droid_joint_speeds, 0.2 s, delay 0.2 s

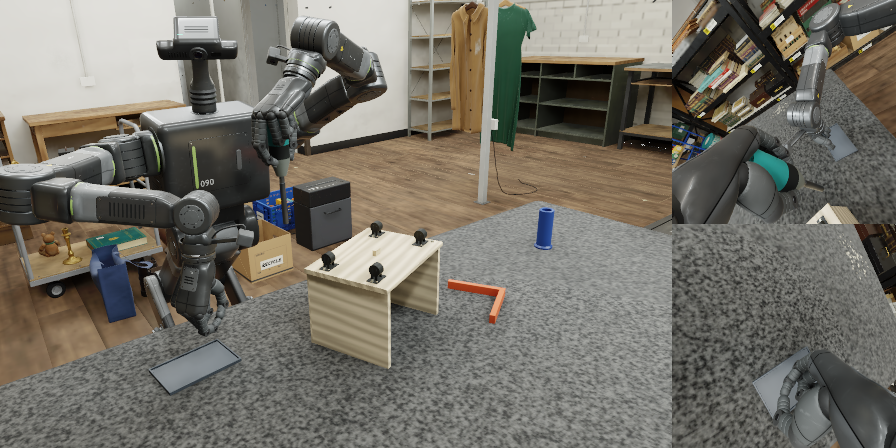R joints 101 45 -101 101 -94 86 -64, 483 -195 88, -26 42 -87, 43 -76 -50, 0, tips 18 39 106, 20 52 108, 6 44 67, -10 41 59, -22 41 53. L joints 125 14 -89 68 124 -72 -21, 509 -54 388, 3 2 -100, -20 98 1, 27, tips 15 -21 124, 24 -63 125, 6 -63 125, -11 -43 56, -22 -42 51. Torso joints 220. Base. Camera 1324 -484 600, -78 52 -35, 57 82 -4

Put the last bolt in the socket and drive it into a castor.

[-0.04, -0.10, 0.12, -0.38, 0.50, 0.20, 0.37, 1.00, 0.000, 0.000, 0.000, 0.000, 0.000, 0.000, 0.000, 0.000, 0.000, 0.000, 0.000, 0.000, 0.000, 0.000, 0.000, -0.09, -0.37, 0.14, -0.51, 0.07, -0.20, -0.47, 0.87, 0.000, 0.000, 0.000, 0.000, 0.000, 0.000, 0.000, 0.000, 0.000, 0.000, 0.000, 0.000, 0.000, 0.000, 0.000, 0.003, 0.000, 0.000, 0.00]
